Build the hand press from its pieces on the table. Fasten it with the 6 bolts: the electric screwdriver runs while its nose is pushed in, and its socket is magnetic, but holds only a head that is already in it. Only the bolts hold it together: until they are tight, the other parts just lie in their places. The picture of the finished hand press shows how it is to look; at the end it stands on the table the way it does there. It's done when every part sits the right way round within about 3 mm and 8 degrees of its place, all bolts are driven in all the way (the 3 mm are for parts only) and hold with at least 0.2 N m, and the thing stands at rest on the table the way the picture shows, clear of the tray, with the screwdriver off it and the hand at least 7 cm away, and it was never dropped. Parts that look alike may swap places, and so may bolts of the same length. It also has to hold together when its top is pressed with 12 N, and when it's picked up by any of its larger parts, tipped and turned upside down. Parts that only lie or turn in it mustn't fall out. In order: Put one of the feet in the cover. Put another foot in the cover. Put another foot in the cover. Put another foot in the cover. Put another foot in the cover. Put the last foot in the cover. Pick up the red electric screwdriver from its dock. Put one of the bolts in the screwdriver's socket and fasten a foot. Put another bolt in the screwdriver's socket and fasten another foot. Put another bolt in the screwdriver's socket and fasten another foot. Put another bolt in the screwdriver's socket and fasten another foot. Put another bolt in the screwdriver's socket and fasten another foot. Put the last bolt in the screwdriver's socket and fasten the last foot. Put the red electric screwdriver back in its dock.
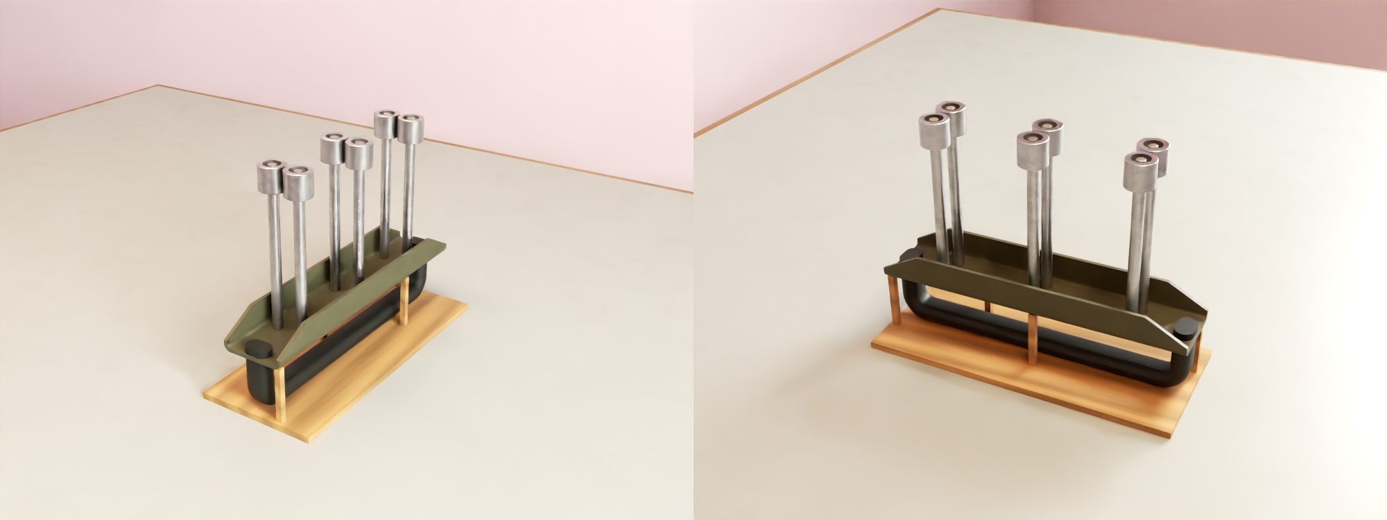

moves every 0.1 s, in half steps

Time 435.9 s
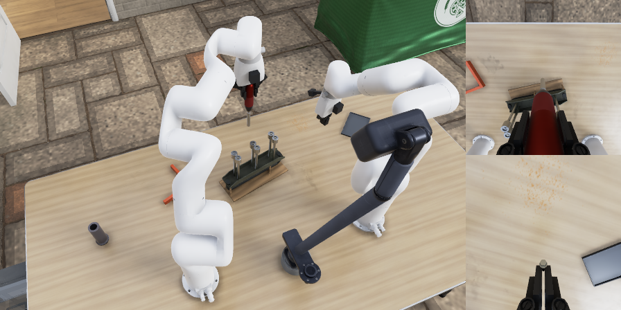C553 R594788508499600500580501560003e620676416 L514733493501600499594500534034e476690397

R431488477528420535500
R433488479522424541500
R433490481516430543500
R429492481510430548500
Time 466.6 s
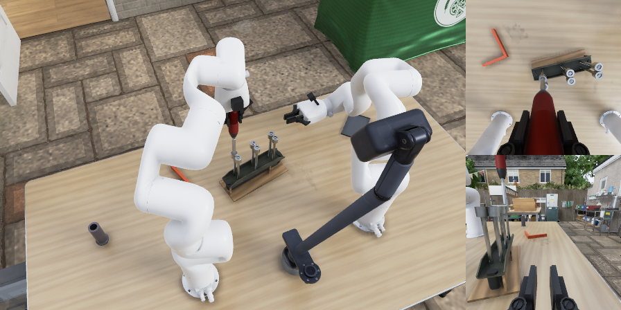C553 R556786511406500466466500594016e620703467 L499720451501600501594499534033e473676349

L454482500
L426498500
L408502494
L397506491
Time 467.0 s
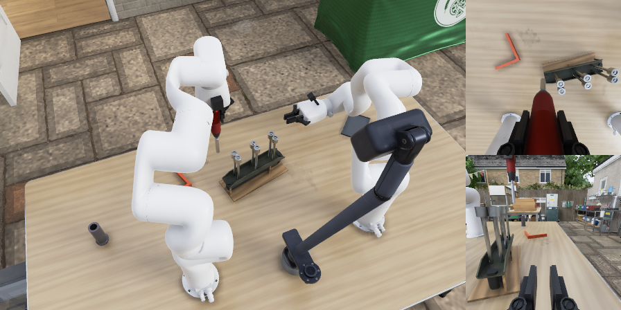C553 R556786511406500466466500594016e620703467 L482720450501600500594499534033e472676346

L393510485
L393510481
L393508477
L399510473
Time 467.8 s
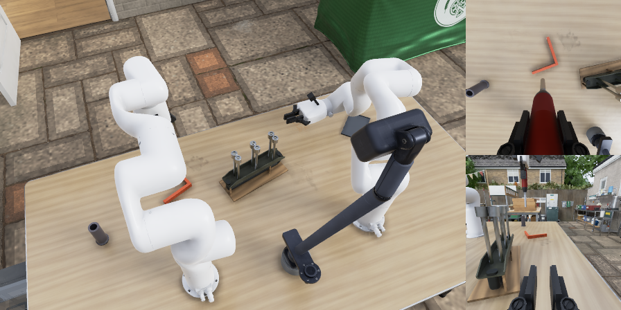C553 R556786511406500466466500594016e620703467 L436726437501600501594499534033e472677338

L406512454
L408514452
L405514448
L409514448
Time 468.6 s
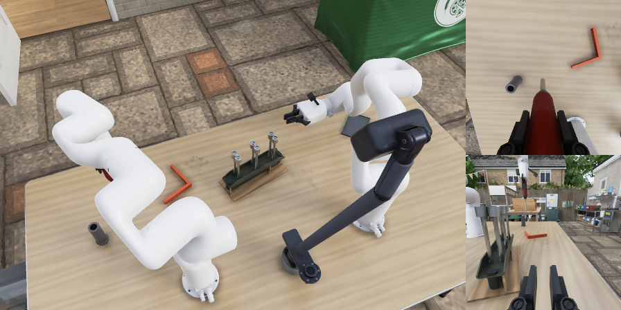C553 R556786511406500466466500594016e620703467 L397733413501600501594499534033e471678336

L421518432
L422520428
L426520425
L441518435
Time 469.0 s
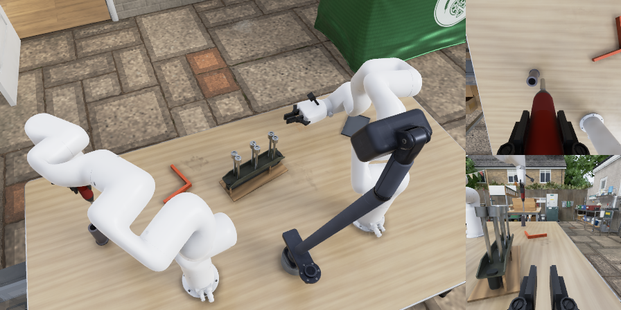C553 R556786511406500466466500594016e620703467 L381738398501600501594499534033e469678337

L453520446
L472524467
L491534486
L498542498
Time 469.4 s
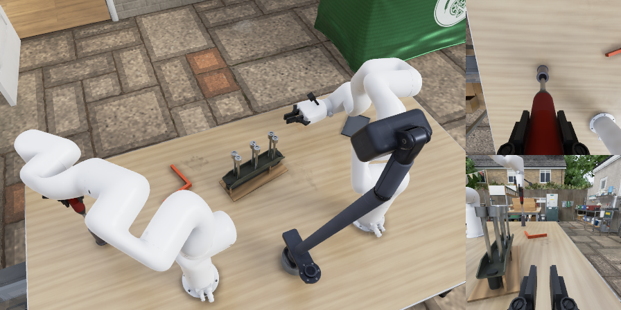C553 R556786511406500466466500594016e620703467 L376743391500600501594499534033e468677338

L500546500
L500552500
L500562500
L502570500
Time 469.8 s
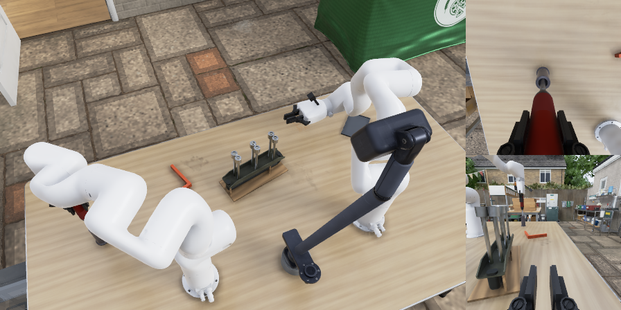C553 R556786511406500466466500594016e620703467 L376758391501600500594499534033e468677339

L500562500
L500556498
L502546500
L502532500
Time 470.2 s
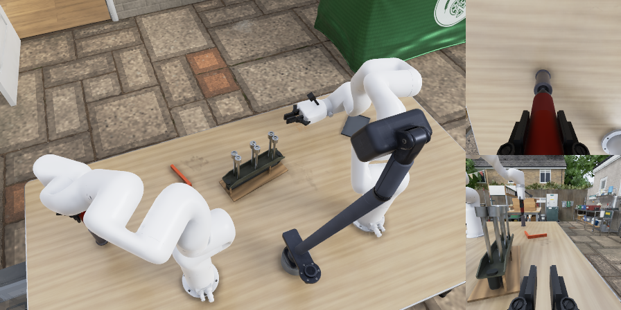C553 R556786511406500466466500594016e620703467 L376769391500600501594499535033e466677342

L500522502
L500516502
L500510500
L500506498
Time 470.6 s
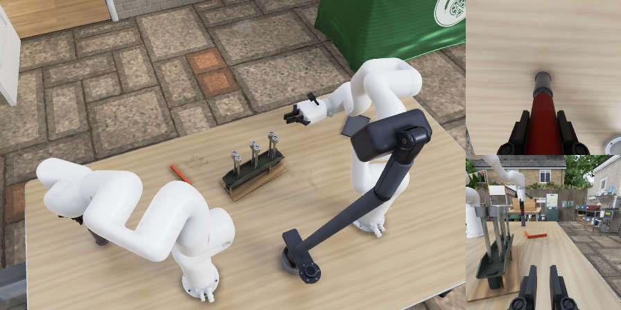C553 R556786511406500466466500594016e620703467 L376773391500600501594500534033e465677343

hold
hold
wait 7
L502502498498500500522
hold
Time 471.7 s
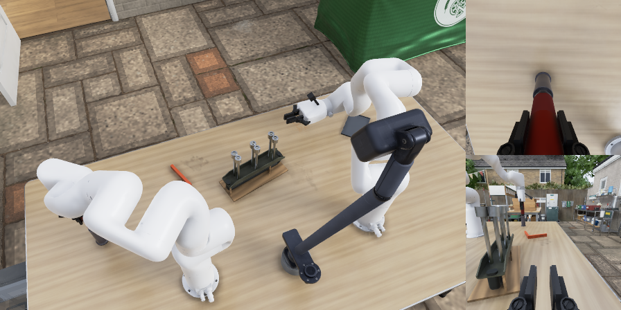C553 R556786511406500466466500594016e620703467 L376773391500600501594500534033e465677343

hold
hold
hold
hold
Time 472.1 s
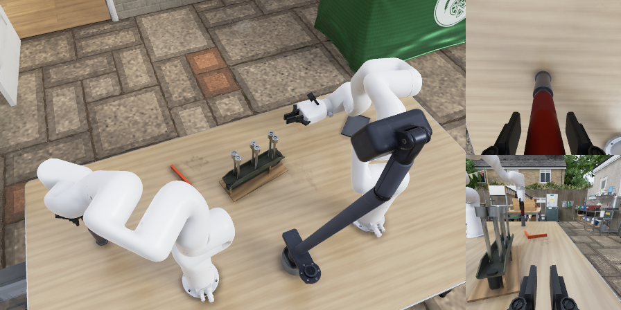C553 R556786511406500466466500594016e620703467 L376773391500600501594500535056e465677343

L500494500
L500482500
L498462500
L498442500
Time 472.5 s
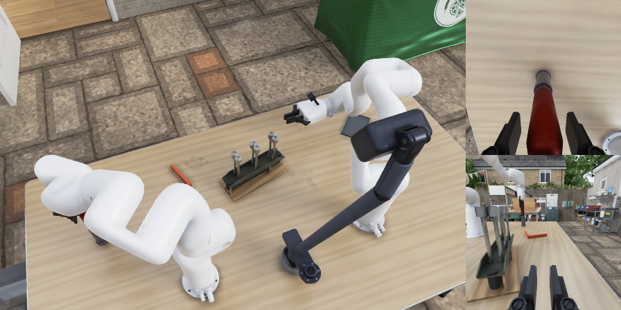C553 R556786511406500466466500594016e620703467 L376769391500600500594500534056e466677342

L498438500
L500452500
L500472500
hold
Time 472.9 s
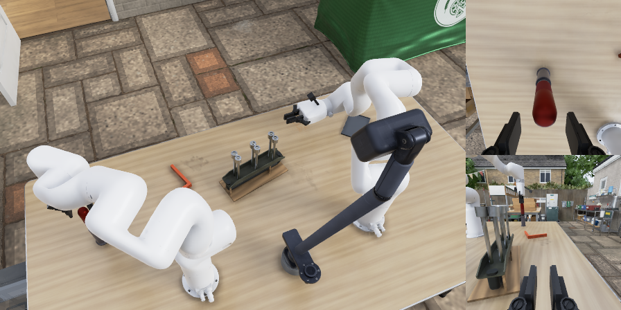C553 R556786511406500466466500594016e620703467 L375758391500600501594500534056e468677339

hold
hold
hold
L500500500
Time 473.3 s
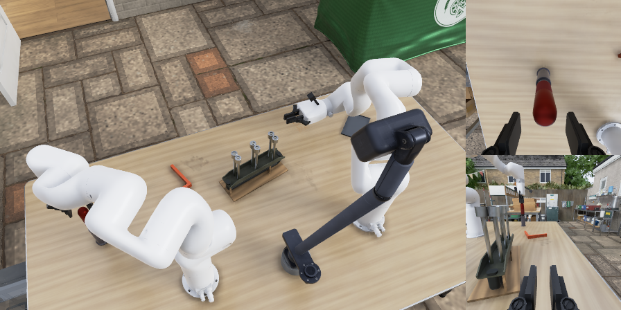C553 R556786511406500466466500594016e620703467 L375758391500600501594500534056e468677339

hold
hold
hold
hold
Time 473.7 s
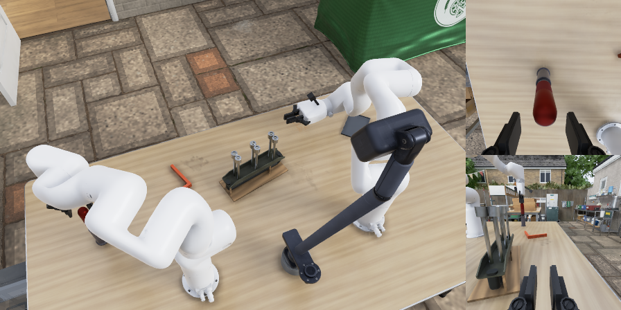C553 R556786511406500466466500594016e620703467 L375758391500600500594500534056e468677339

done
